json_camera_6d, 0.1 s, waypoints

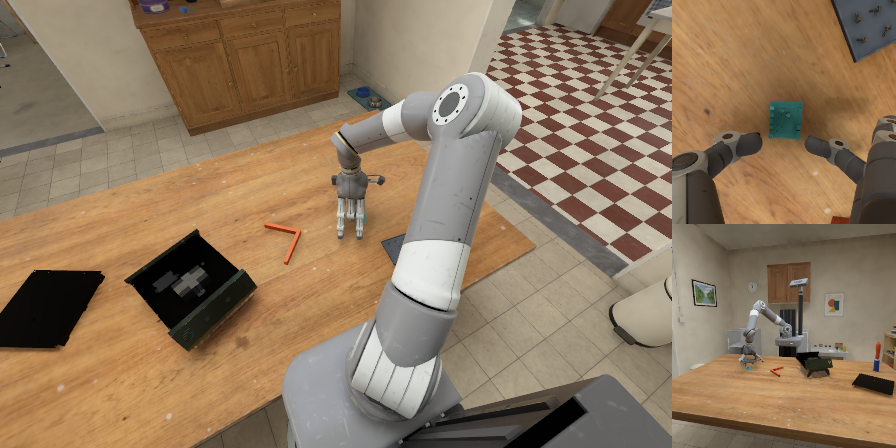R 67 -50 979, 12 63 77, -17 78 -61, 49, tips 0 -37 159, 30 119 162, 0 35 161, -30 125 157. Base. Camera 782, 0 -62 -79
{"arm": {"position": [0.067, -0.050, 0.979], "rotation": [0.979, 0.060, -0.197, -0.170, 0.776, -0.608], "gripper": 0.049, "thumb": [0.000, -0.037, 0.159], "index": [0.030, 0.119, 0.162], "middle": [0.000, 0.035, 0.161], "ring": [-0.030, 0.125, 0.157]}, "base": [0.000, 0.000, 0.000]}

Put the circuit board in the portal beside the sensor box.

{"arm": {"position": [0.067, -0.041, 0.991], "rotation": [0.978, 0.065, -0.200, -0.176, 0.775, -0.607], "gripper": 0.048, "thumb": [0.000, -0.037, 0.159], "index": [0.030, 0.124, 0.157], "middle": [0.000, 0.035, 0.161], "ring": [-0.030, 0.125, 0.157]}, "base": [0.001, 0.000, 0.001]}
